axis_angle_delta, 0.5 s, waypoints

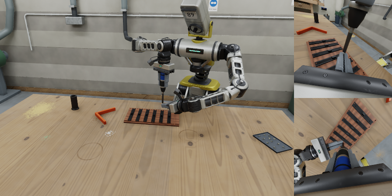R 480 -39 212, 0 1 -100, -26 -97 -1, 32. L 483 -27 86, -25 -91 -33, -97 26 1, 2. Base. Camera 1491 454 623, -79 -46 -40, -51 86 1

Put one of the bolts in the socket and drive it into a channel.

right position: 0.0 0.0 -0.6; rotation: -0.97 0.05 -0.23 0.2; gripper: 2.2
left position: 0.0 -0.3 0.2; rotation: -0.97 0.24 -0.01 9.8; gripper: 0.0
base: 0.0 0.0 0.0
